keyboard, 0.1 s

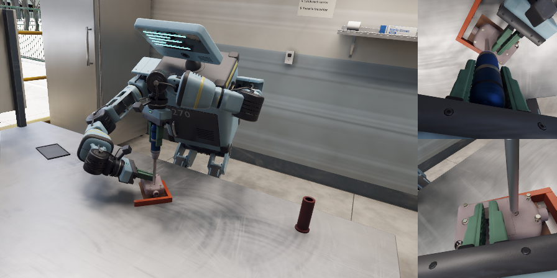R -162 551 1021, 87 37 33, 35 -1 -94, 7. L -148 391 989, -1 100 -1, -66 0 75, 33. Base. Camera 603, 3 35 94, 100 -10 0

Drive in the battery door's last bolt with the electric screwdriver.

R> x7 L> x33
